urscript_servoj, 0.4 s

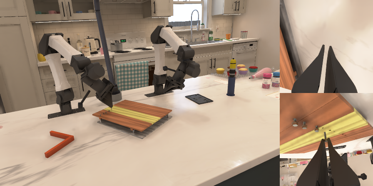R joints 30 -13 134 32 55 -48, 270 -98 68, 4 69 -73, -100 6 0, 6. L joints -5 1 122 69 60 -10, 241 238 75, -14 -52 -85, -1 85 -52, 8. Camera 1169 -317 412, -88 38 -30, 41 91 -7
servoj([0.5158, -0.2224, 2.3344, 0.5553, 0.9528, -0.8459]) # right
rq_move(234) # right
servoj([-0.0958, 0.0235, 2.1247, 1.2080, 1.0454, -0.1778]) # left
rq_move(228) # left

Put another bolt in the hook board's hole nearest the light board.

rq_move(240) # right
servoj([-0.1518, -0.0592, 2.1591, 1.1933, 1.1691, -0.5888]) # left
rq_move(229) # left
